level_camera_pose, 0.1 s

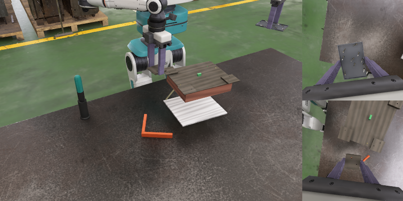R 19 539 958, 0 100 0, 55 0 -83, 58. L 666 525 1425, 0 100 0, -63 0 -78, 96. Base. Camera 802, 0 59 81, 100 0 0
R505635489500600500555500417058 L667631606500600500437500422096 B500500500

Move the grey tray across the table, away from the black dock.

R513636495501600500535500406048 L666630606500600500437500422086
